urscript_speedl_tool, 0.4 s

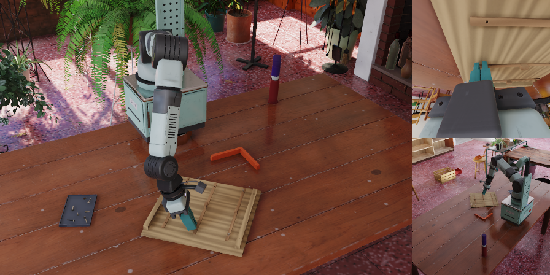R -29 1035 1142, 38 93 -2, 5 0 100, 6. Camera 1068, 1 54 84, 100 -2 0

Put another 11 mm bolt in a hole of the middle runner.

speedl(in_tool([0.004, 0.000, 0.009, 0.00, 0.00, 0.00]), a=5)
rq_move(254)
